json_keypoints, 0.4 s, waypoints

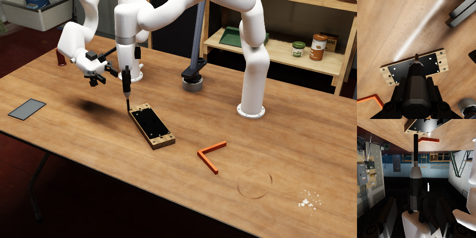R 412 -186 221, 16 96 -21, -99 17 0, 60. L 429 -77 256, 3 -4 -100, -79 -62 0, 30. Camera 1548 772 1049, -71 -39 -58, -48 88 0
{"right": {"points": [392.3, -301.5, 246.2, 451.4, -192.6, 220.6, 372.3, -179.2, 220.9]}, "left": {"points": [424.4, -72.2, 376.1, 408.8, -92.5, 256.2, 448.2, -61.8, 256.3]}}

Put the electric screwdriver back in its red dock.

{"right": {"points": [395.1, -272.7, 234.8, 454.6, -163.9, 209.2, 375.5, -150.3, 209.4]}, "left": {"points": [419.7, -96.8, 366.5, 415.7, -108.3, 246.7, 432.0, -96.7, 246.7]}}
